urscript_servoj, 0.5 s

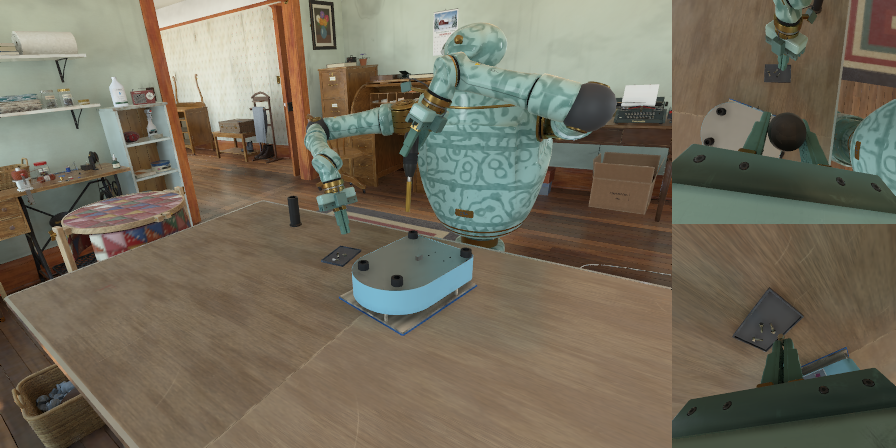R joints 90 68 -93 118 108 -74 8, 451 -254 81, 8 31 -95, -88 47 8, 3. L joints 112 20 -74 112 126 -92 29, 408 -54 327, 10 -47 -88, -99 5 -14, 37. Torso joints 249. Base. Camera 1301 439 535, -71 -61 -37, -63 78 -8
servoj([1.5679, 1.1869, -1.6296, 2.0592, 1.8850, -1.2885, 0.1367]) # right
rq_move(248) # right
servoj([1.9573, 0.3462, -1.2835, 1.9586, 2.1979, -1.6066, 0.4983]) # left
rq_move(169) # left
set_torso([0.249])
set_base([0.000, 0.000, 0.0000])

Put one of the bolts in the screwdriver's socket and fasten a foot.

servoj([1.6107, 1.1425, -1.6227, 2.0162, 1.9869, -1.2958, 0.4696]) # right
rq_move(255) # right
servoj([1.9375, 0.3104, -1.2567, 1.9962, 2.1311, -1.6429, 0.3221]) # left
rq_move(192) # left
set_base([0.000, 0.000, -0.0001])
